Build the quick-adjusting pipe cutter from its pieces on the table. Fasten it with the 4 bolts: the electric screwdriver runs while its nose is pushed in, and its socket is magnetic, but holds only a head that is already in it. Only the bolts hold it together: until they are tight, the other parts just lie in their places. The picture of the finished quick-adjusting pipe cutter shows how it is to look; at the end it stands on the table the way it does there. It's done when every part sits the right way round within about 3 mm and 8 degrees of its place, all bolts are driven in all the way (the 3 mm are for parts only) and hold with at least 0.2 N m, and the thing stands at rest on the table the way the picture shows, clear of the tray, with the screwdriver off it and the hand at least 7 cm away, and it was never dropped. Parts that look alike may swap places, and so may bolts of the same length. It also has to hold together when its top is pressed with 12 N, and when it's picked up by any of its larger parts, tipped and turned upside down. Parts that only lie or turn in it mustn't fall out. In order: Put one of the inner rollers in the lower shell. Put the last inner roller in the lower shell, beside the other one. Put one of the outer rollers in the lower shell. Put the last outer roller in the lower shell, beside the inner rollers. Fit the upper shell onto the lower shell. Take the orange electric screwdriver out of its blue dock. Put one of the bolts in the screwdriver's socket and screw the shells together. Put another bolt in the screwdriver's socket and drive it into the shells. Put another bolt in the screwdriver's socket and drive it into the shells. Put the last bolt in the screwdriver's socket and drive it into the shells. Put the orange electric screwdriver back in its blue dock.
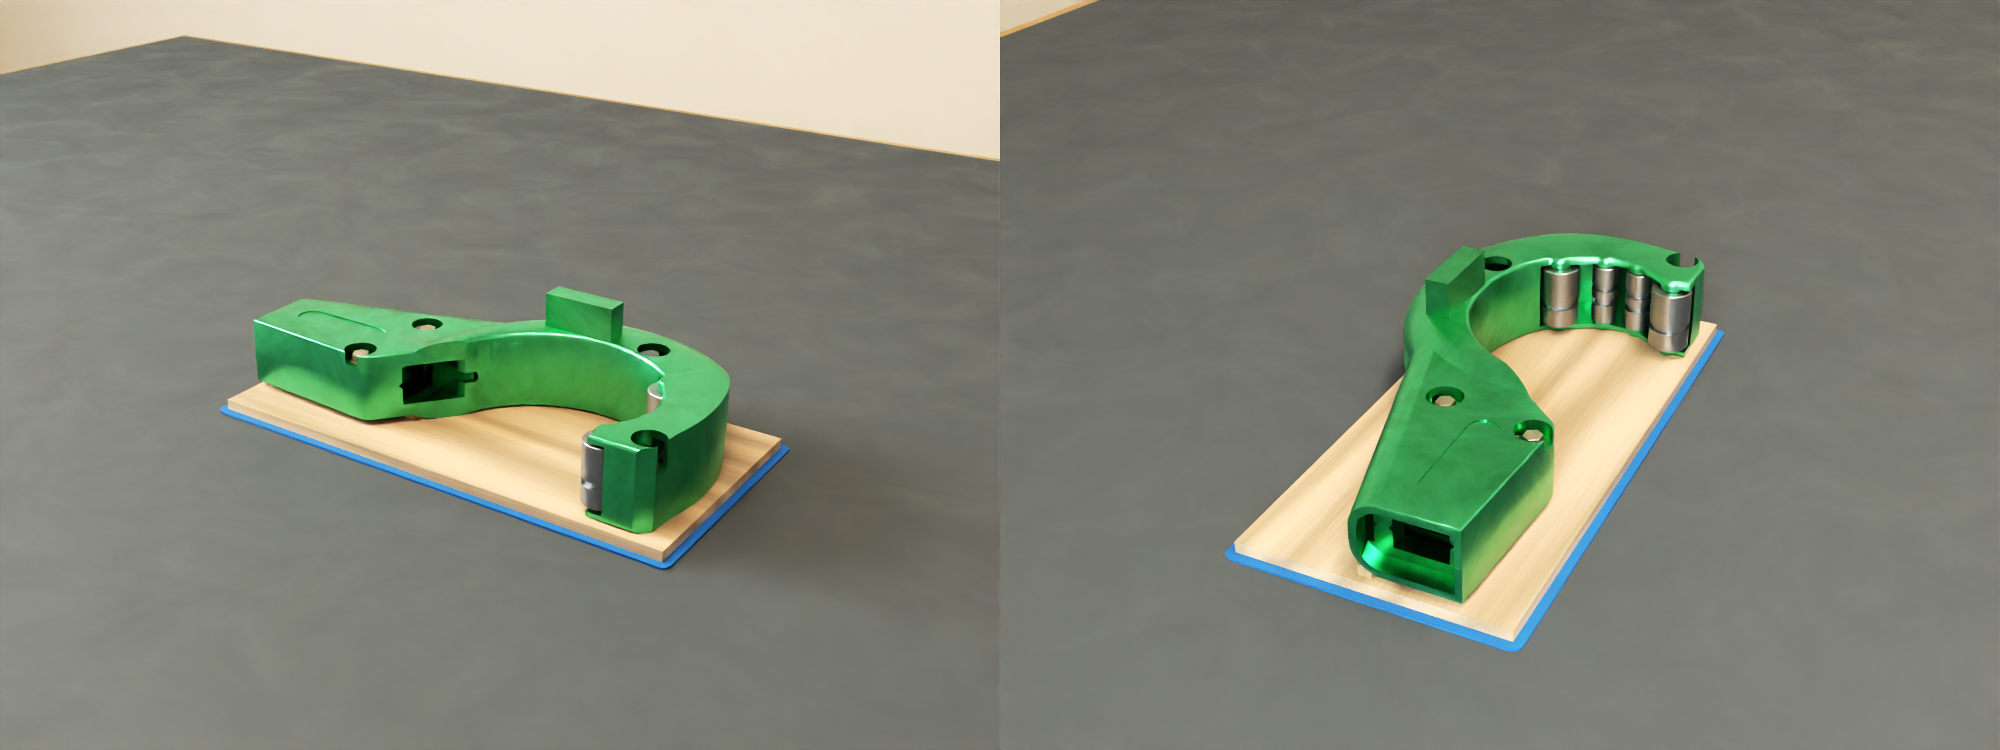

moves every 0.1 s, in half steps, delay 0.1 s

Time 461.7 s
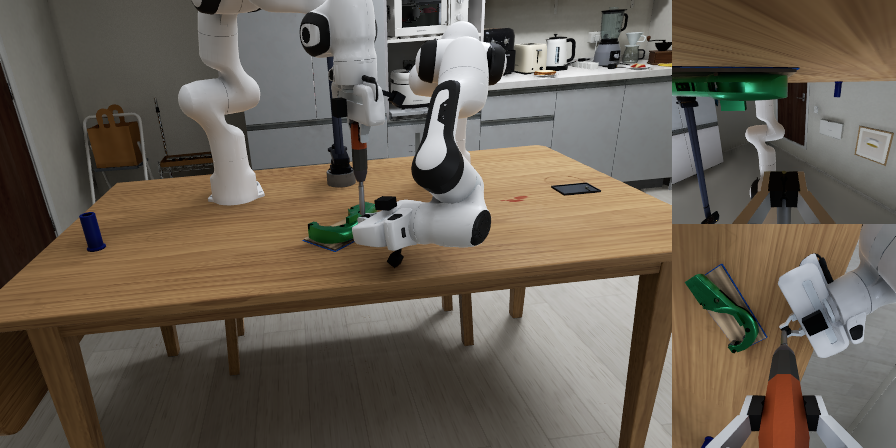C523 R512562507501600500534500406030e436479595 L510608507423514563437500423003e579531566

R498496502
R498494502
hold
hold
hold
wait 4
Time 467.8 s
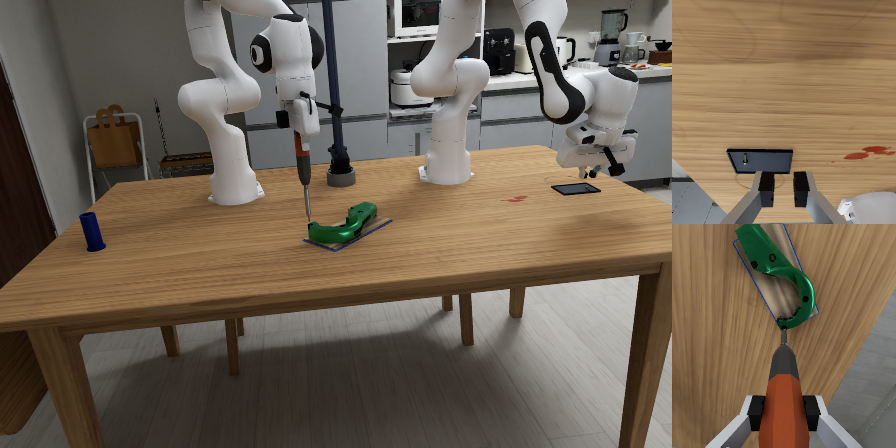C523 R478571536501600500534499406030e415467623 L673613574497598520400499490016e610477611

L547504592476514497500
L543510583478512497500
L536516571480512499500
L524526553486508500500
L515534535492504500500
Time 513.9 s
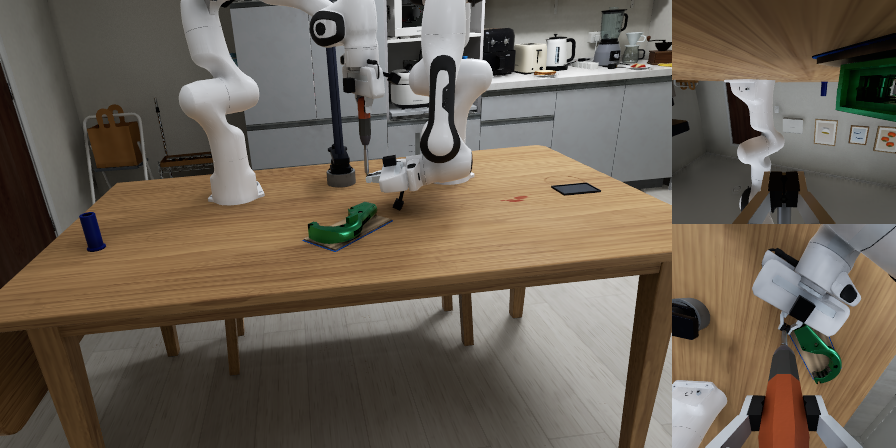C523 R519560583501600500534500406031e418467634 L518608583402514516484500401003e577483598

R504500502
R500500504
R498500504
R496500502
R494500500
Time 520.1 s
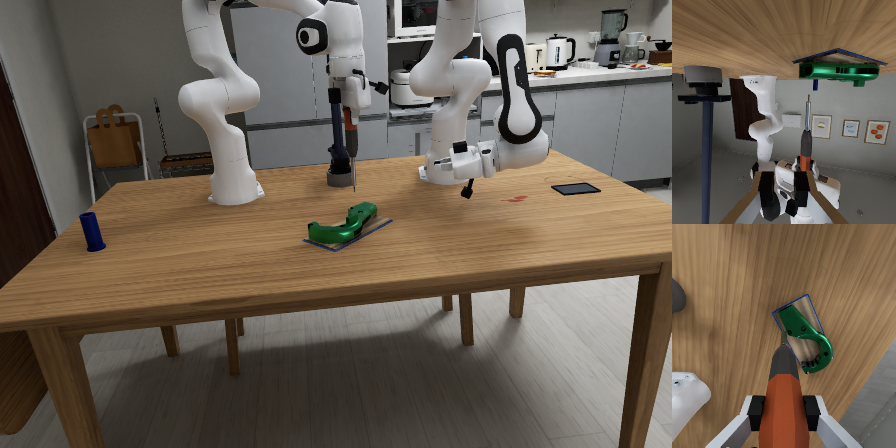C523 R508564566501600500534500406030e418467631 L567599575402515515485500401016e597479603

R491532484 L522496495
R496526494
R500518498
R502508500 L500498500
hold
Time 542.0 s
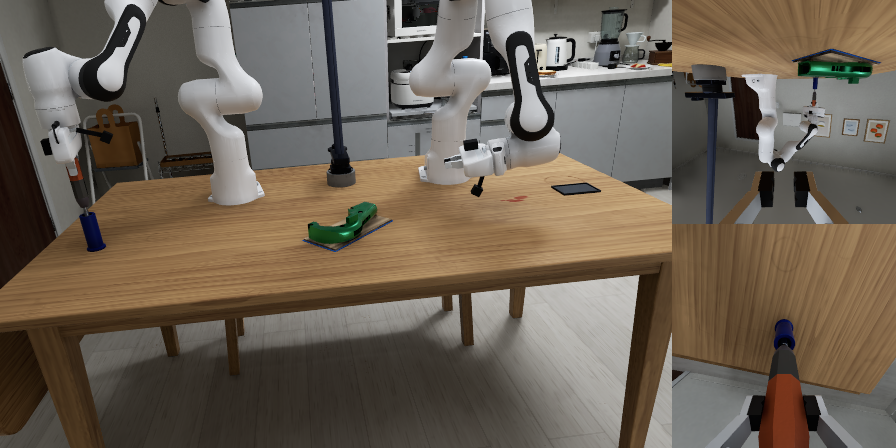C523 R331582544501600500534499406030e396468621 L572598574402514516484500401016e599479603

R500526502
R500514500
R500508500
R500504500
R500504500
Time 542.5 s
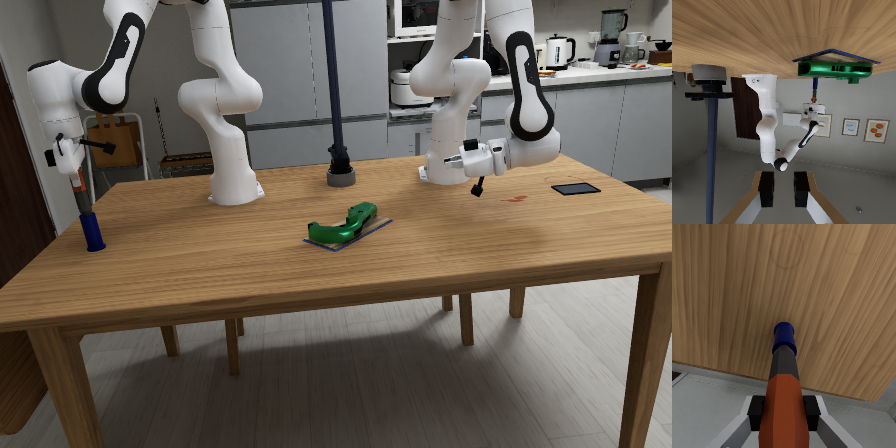C523 R331587544501600500534499406030e396469617 L572598574402514516484500401016e599479603

hold
R500502502500500500525
hold
hold
hold
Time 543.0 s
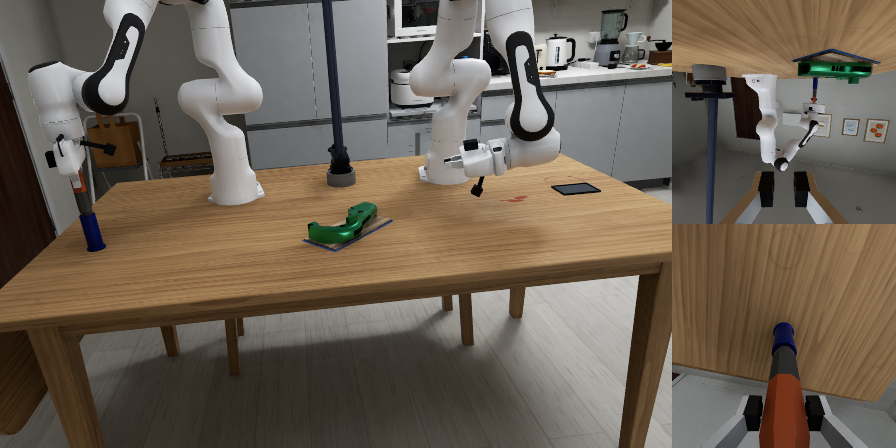C523 R332587544501600499534499406050e396469616 L572598574402514516484500401016e599479603

hold
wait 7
R500498500
R500490500
R502478500
R502462500
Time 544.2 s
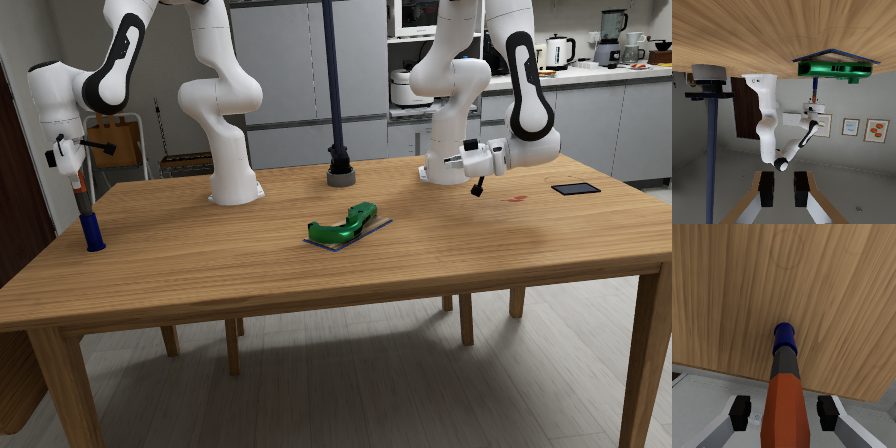C523 R332586544501600499534499406055e396469618 L572598574402514516484500401016e599479603

R500448498
R498438498
R500438498
R500444500
R500456500
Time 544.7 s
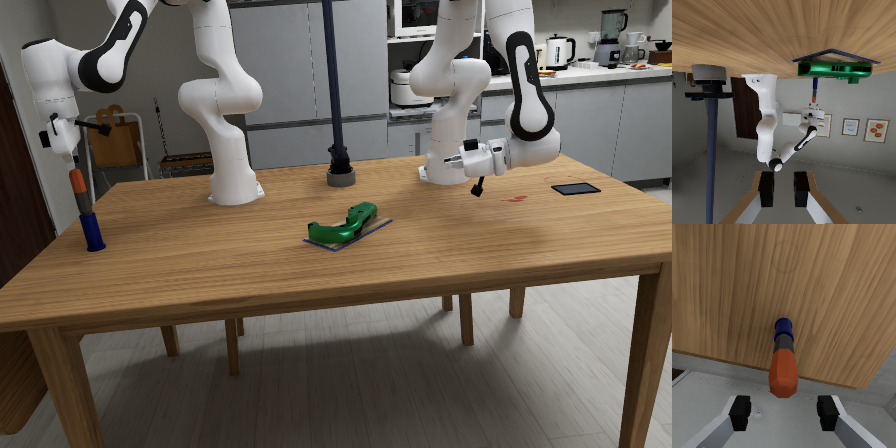C523 R332571544501600499534499406055e397468630 L572598574402514516484500401016e599479603

R500472500
R500484498
hold
hold
hold
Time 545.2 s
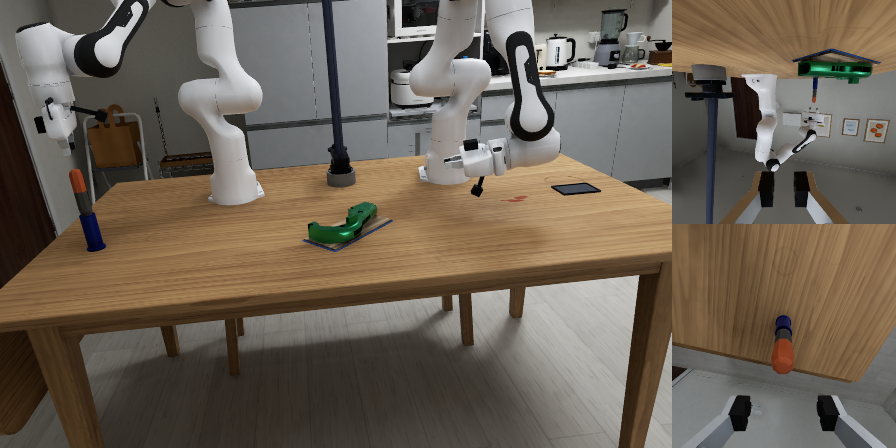C523 R332566544501600499534499406055e397468632 L572598574402514516484500401016e599479603

hold
hold
hold
hold
hold
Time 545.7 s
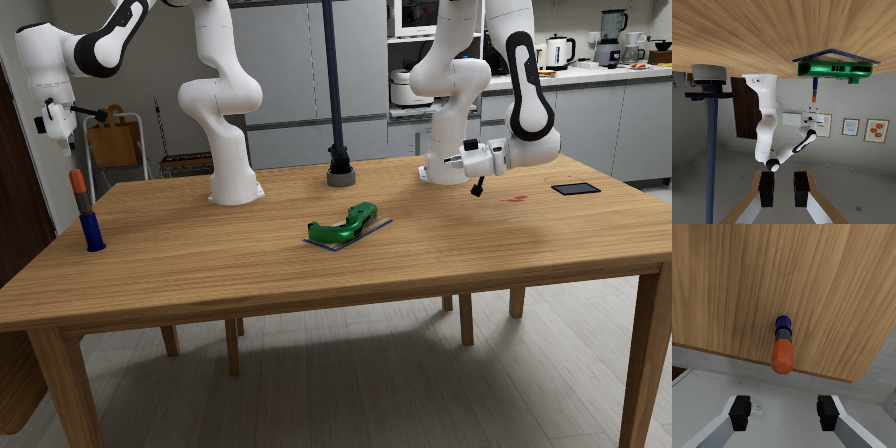C523 R332566544501600499534499406055e397468632 L572598574402514516484500401016e599479603

hold
hold
hold
hold
hold
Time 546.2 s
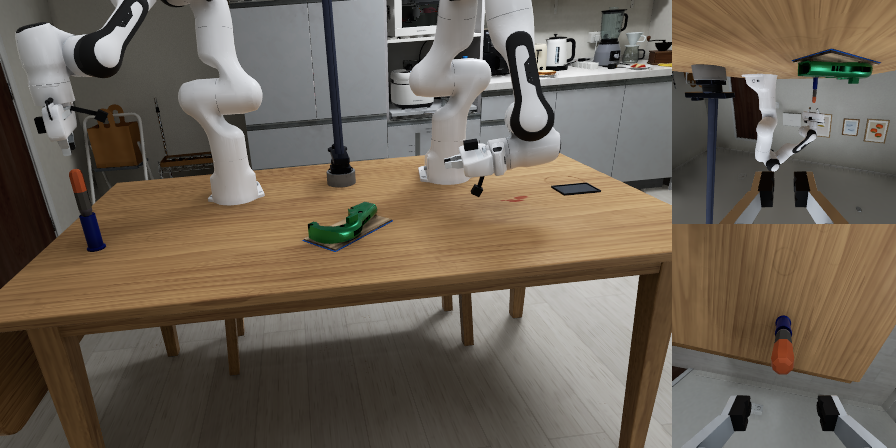C523 R332566544501600499534499406055e397468632 L572598574402514516484500401016e599479603

done
